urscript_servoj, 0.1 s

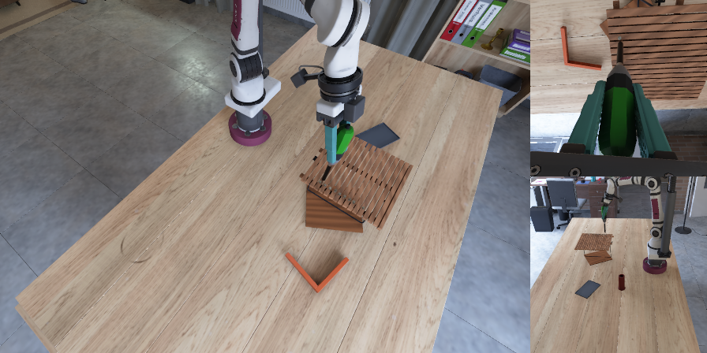R joints 26 4 98 -14 72 -38, 369 -157 320, 28 -4 -96, 17 99 1, 31. Camera 410 -489 725, -28 41 -87, 82 57 0
servoj([0.4545, 0.0782, 1.7191, -0.2506, 1.2519, -0.6647])
rq_move(157)

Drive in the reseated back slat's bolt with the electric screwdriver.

servoj([0.4572, 0.0737, 1.7336, -0.2446, 1.2395, -0.6648])
rq_move(254)
